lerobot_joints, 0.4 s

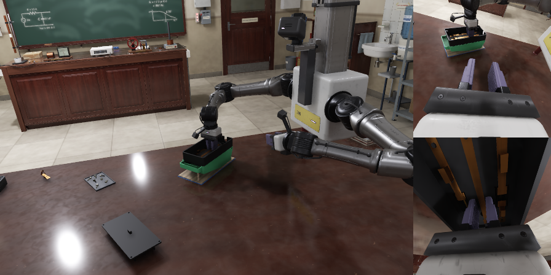R joints 77 43 -85 108 81 -89 26, 492 -186 97, -2 1 -100, 62 -79 -2, 17. L joints 52 85 -54 136 148 -34 -66, 354 206 282, 15 -95 -26, -99 -15 -3, 29. Torso joints 246. Base. Camera 847 1183 779, -21 -89 -41, -96 26 -6
{"right_j1.pos": 77.0, "right_j2.pos": 43.3, "right_j3.pos": -85.1, "right_j4.pos": 108.2, "right_j5.pos": 81.0, "right_j6.pos": -88.8, "right_j7.pos": 26.4, "right_grip.pos": 18, "left_j1.pos": 52.2, "left_j2.pos": 84.6, "left_j3.pos": -54.0, "left_j4.pos": 136.5, "left_j5.pos": 147.6, "left_j6.pos": -33.7, "left_j7.pos": -65.6, "left_grip.pos": 31, "t1.pos": 245.8, "forward.pos": 0.0, "left.pos": 0.0, "turn_left.pos": 0.0}

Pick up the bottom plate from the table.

{"right_j1.pos": 80.8, "right_j2.pos": 43.6, "right_j3.pos": -82.3, "right_j4.pos": 109.3, "right_j5.pos": 85.4, "right_j6.pos": -93.1, "right_j7.pos": 27.0, "right_grip.pos": 18, "left_j1.pos": 52.0, "left_j2.pos": 84.6, "left_j3.pos": -54.0, "left_j4.pos": 136.5, "left_j5.pos": 148.1, "left_j6.pos": -33.5, "left_j7.pos": -66.3, "left_grip.pos": 31, "t1.pos": 245.9, "forward.pos": 0.0, "left.pos": 0.0, "turn_left.pos": 0.0}
